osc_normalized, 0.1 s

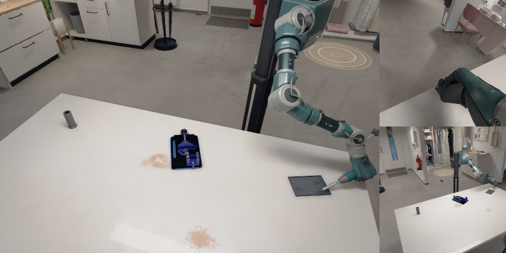R 577 -218 8, -2 27 -96, 93 -35 -12, 0, tips 34 65 102, 20 40 66, 6 36 69, -9 30 66, -21 29 66. Base. Camera 549 -1209 886, -55 51 -66, 68 73 0

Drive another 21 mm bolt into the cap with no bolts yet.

[-0.006, -0.007, -0.003, 0.000, 0.000, 0.000, 1.00, 0.000, 0.000, 0.000, 0.000, 0.000, 0.000, 0.000, 0.000, 0.000, 0.000, 0.000, 0.000, 0.000, 0.000, 0.000, 0.000, 0.000, 0.000]
